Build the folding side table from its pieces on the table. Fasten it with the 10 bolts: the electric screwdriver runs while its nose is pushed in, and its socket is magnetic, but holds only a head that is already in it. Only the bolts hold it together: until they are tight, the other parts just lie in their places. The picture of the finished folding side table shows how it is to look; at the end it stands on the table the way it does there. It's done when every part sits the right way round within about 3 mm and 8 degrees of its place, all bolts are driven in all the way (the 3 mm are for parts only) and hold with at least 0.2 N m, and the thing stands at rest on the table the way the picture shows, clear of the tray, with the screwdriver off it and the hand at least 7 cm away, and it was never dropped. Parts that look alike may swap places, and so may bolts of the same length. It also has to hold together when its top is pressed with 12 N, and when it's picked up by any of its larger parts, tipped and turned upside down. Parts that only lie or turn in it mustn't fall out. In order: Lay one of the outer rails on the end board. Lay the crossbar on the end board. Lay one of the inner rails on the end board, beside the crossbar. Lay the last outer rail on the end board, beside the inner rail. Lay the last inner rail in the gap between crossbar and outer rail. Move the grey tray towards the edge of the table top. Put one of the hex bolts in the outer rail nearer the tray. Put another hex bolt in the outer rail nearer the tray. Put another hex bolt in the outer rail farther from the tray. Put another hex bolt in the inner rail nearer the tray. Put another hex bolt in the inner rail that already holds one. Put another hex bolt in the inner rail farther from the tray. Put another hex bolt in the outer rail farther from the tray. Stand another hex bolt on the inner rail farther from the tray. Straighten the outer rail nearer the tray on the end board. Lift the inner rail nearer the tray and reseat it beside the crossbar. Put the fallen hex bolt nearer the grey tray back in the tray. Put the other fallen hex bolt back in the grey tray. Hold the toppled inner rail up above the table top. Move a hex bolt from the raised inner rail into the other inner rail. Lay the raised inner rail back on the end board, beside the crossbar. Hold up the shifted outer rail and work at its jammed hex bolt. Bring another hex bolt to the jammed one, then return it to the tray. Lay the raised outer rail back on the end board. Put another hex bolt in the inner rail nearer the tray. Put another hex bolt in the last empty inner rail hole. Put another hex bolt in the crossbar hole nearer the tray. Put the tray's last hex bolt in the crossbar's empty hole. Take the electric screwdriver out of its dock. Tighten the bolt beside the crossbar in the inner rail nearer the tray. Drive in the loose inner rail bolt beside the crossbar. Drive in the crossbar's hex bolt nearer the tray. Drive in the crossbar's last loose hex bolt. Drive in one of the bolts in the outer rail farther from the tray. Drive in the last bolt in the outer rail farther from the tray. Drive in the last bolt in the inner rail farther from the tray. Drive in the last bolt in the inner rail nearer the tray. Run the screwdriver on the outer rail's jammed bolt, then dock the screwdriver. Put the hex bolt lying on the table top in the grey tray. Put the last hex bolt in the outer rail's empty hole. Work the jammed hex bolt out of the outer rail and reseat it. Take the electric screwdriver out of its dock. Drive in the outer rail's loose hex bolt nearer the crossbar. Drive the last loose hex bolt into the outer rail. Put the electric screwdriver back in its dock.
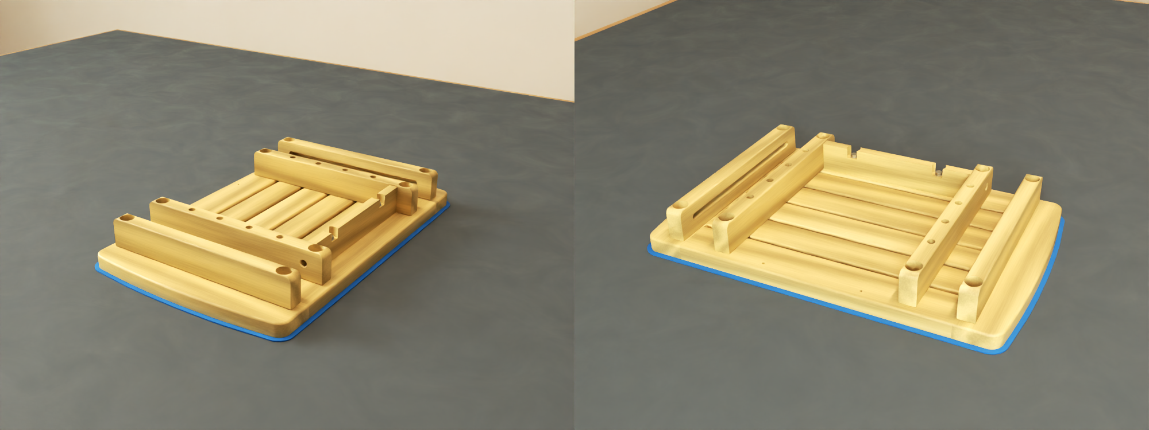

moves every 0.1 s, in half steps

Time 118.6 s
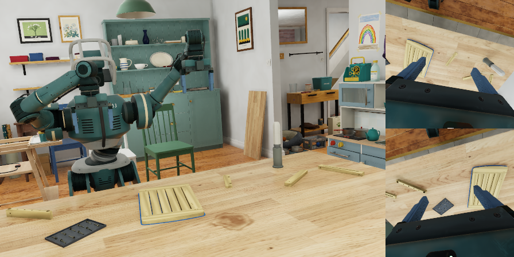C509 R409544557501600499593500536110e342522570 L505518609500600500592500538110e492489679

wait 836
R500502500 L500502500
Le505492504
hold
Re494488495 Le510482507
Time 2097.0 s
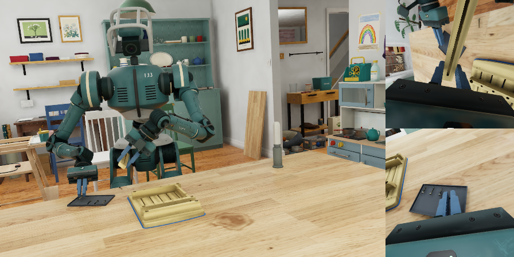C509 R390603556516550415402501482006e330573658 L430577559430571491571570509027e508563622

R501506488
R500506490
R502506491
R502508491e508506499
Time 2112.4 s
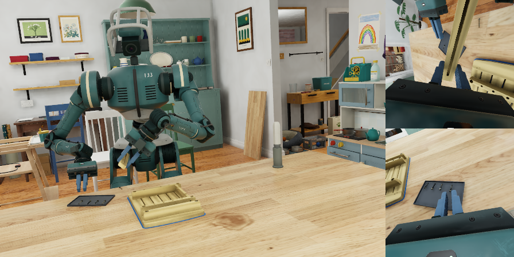C509 R388600563517551415402501482011e326570663 L430577559430571491571570509027e508563622

hold
hold
hold
hold
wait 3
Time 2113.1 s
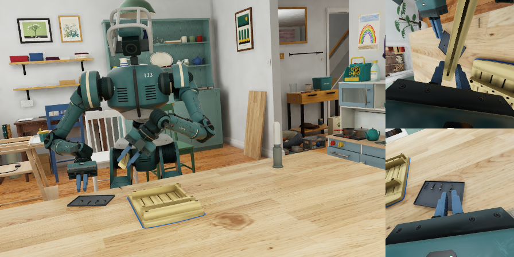C509 R388600563517551415402501482011e326570663 L430577559430571491571570509027e508563622

hold
hold
hold
hold
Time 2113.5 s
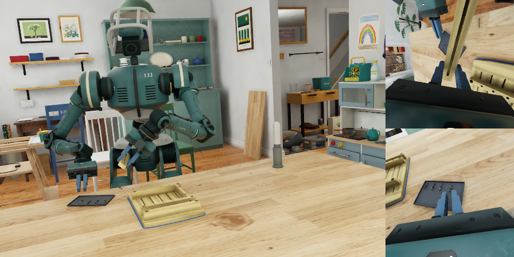C509 R388600563517551415402501482011e326570663 L430577559430571491571570509027e508563622

R500496500
R500490500501500498500
R500484500503502492500
R501480498506506482527
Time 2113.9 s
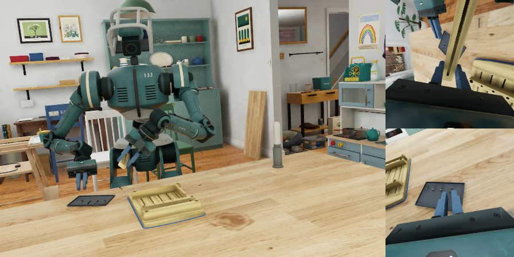C509 R388598563517551416402504482011e325569662 L430577559430571491571570509027e508563622

R503478500513510470500e498498499
R502478501519514462500
R503478502523516457500
R505476504522518454500
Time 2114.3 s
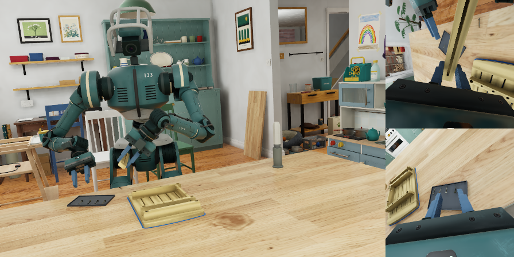C509 R388594563524556421405531494038e324568662 L430577559430571491571570509027e508563622

R506476505524520455500
R506478505527520455500
R508478503528520456500e512510494
R509480504529522459500
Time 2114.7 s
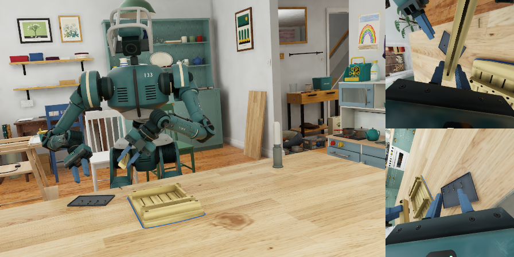C509 R390589564532562428421560516038e325569661 L430577559430571491571570509027e508563622

R511478506529522459500
R511478506530522460500
R511478506533524460500
R512478507532524461500
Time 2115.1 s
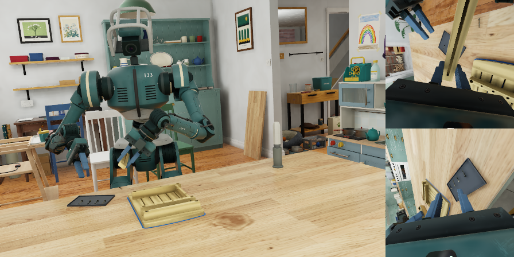C509 R392584565540567437447573544038e329572658 L430577559430571491571570509027e508563622

R512478507533524463500
R512478507535526464500e533520477
R512480507535526467500
R514482508537526468500
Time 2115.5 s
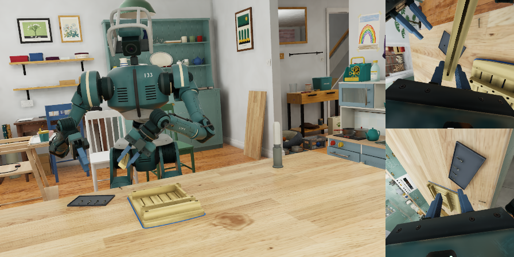C509 R394580567546569445474570567038e336576654 L430577559430571491571570509027e508563622

R514480508537526471500
R516480509537526471500
R516480509537526471500e536514472
R517482508539526472500
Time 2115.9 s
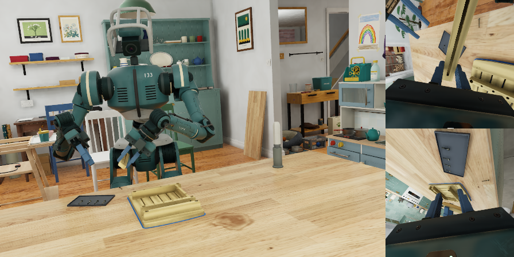C509 R398575569553572456507548588038e342579648 L430577559430571491571570509027e508563622

R518482509542528474500
R518482509543528477500
R518484509543528477500
R518484509543528477500e506492472
